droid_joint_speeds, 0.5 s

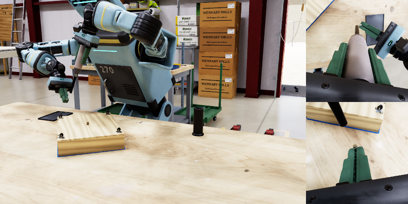R joints 116 48 -106 137 41 -36 -151, 405 -31 864, 31 71 -63, 95 -24 19, 2. L joints 137 34 -74 129 103 -85 98, 371 53 1049, 19 -29 -94, -4 -96 29, 33. Torso joints 357. Base. Camera 1254 1145 1168, -77 -60 -22, -61 79 -1

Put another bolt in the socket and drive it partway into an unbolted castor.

[-0.25, 0.04, 0.13, 0.00, -0.39, 0.21, 0.06, 1.00, 0.00, 0.00, 0.00, 0.00, 0.00, 0.00, 0.00, 0.99, 0.000, 0.000, 0.000, 0.000]
